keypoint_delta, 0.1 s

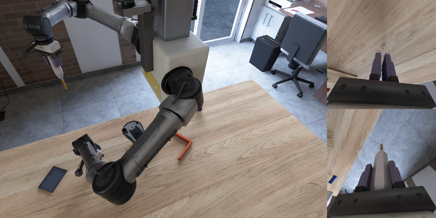R -491 528 770, 0 100 0, -93 0 37, 34. L -318 905 482, 6 99 12, -88 0 47, 7. Base. Camera 1701, 1 73 68, 100 -2 0

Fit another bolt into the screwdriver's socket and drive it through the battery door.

R500499500468499513531499488 L499507500497499502505499498 B500500500
